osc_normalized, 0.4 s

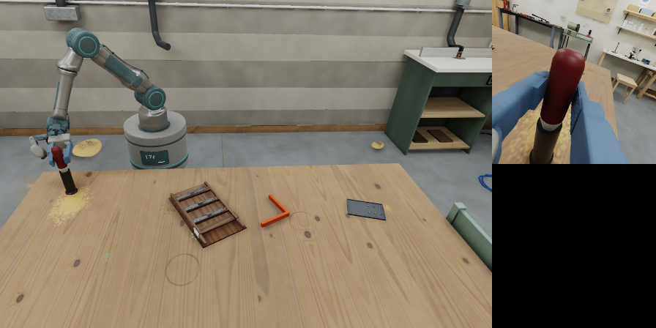R 549 -312 926, 96 24 -14, 24 -97 0, 35. Base. Camera 1669 285 1654, -82 12 -56, 12 99 3

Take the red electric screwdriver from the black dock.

[0.004, 0.015, -0.001, 0.000, 0.000, 0.000, 0.48, 0.000, 0.000, 0.000]
